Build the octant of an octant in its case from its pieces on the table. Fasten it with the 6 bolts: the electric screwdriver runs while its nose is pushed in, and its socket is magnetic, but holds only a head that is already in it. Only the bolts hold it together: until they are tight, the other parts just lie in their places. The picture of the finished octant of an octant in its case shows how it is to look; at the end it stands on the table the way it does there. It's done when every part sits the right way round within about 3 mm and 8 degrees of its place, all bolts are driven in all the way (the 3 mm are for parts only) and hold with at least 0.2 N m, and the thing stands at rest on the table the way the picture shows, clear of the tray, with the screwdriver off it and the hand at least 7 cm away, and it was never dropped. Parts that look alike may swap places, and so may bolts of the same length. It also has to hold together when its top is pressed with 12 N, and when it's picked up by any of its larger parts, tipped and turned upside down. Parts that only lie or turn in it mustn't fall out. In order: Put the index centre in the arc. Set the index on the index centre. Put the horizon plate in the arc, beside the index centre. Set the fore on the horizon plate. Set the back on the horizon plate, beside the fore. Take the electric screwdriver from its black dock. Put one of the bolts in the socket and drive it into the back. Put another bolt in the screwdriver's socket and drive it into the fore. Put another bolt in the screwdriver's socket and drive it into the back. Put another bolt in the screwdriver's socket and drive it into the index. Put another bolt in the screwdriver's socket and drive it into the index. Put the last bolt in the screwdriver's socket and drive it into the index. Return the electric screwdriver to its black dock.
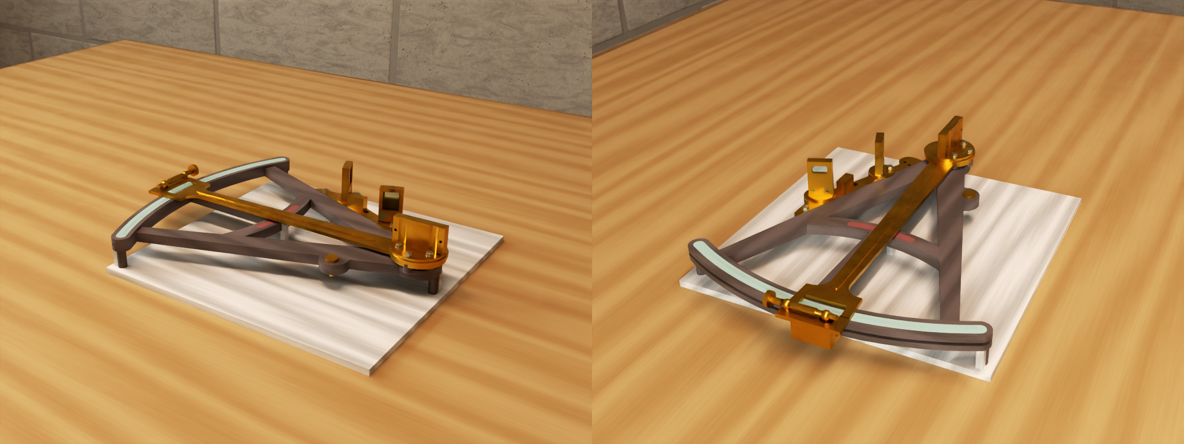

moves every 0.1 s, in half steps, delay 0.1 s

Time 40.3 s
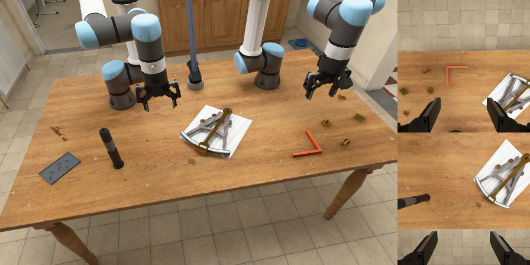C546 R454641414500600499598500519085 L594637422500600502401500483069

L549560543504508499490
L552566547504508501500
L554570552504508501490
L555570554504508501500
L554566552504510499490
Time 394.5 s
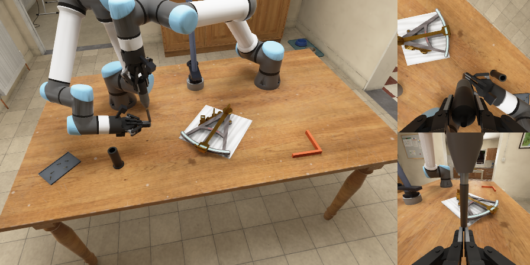C546 R430686441589531534536499407002 L433636442500600500437500422037

hold
hold
hold
hold
hold
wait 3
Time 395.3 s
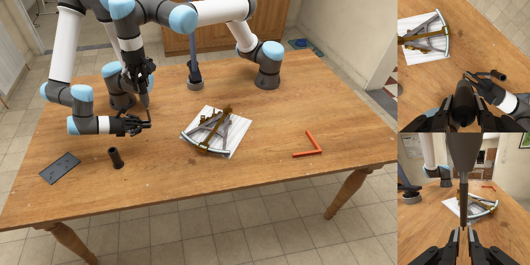C546 R430686441589531534536499407014 L433636442500600500437500422037

hold
hold
hold
hold
hold
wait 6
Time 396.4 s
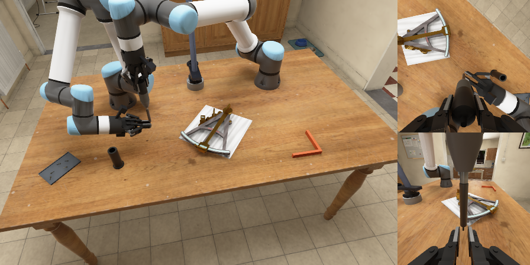C546 R430686441589531534536499407014 L433636442500600500437500422037

hold
hold
hold
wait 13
R496498497
R492496497
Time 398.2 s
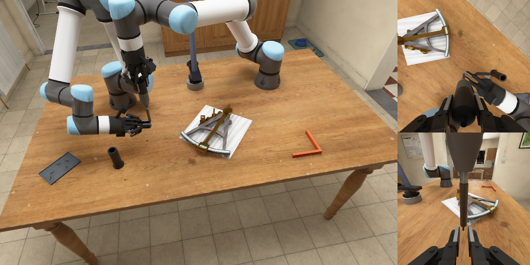C546 R430686441589531534536499407014 L433636442500600500437500422037

R481494493498498502500
R467494487497498504500
R452496481495496509500 L502494502
R437498475490494515500 L504490503
R423502471485494520500 L513490506
